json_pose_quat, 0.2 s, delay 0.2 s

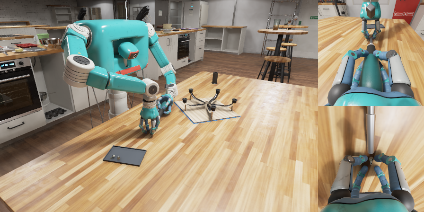R 429 -225 13, 0 -1 -100, 87 -50 0, 26, tips 0 -20 123, 19 0 123, 0 20 123, -19 0 123. L 381 -48 41, 26 -95 -18, -65 -31 69, 24, tips 0 16 122, 15 0 122, 0 -22 122, -22 0 122. Base. Camera 930 -890 512, -51 76 -41, 83 56 0
{"right": {"position": [0.429, -0.225, 0.013], "rotation": [0.003, 0.865, 0.502, -0.003], "gripper": 0.026, "thumb": [0.000, -0.020, 0.123], "index": [0.019, 0.000, 0.123], "middle": [0.000, 0.020, 0.123], "ring": [-0.019, 0.000, 0.123]}, "left": {"position": [0.381, -0.048, 0.041], "rotation": [0.553, 0.743, -0.199, 0.320], "gripper": 0.024, "thumb": [0.000, 0.016, 0.122], "index": [0.015, 0.000, 0.122], "middle": [0.000, -0.022, 0.122], "ring": [-0.022, 0.000, 0.122]}, "base": [0.000, 0.000, 0.000]}

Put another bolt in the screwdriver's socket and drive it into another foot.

{"right": {"position": [0.430, -0.231, 0.013], "gripper": 0.015, "thumb": [0.000, -0.015, 0.123], "index": [0.013, 0.000, 0.123], "middle": [0.000, 0.014, 0.123], "ring": [-0.013, 0.000, 0.123]}, "left": {"rotation": [0.552, 0.744, -0.200, 0.319], "gripper": 0.009, "thumb": [-0.002, 0.001, 0.113], "index": [-0.004, -0.006, 0.110], "middle": [-0.008, 0.011, 0.099], "ring": [0.010, -0.005, 0.101]}}
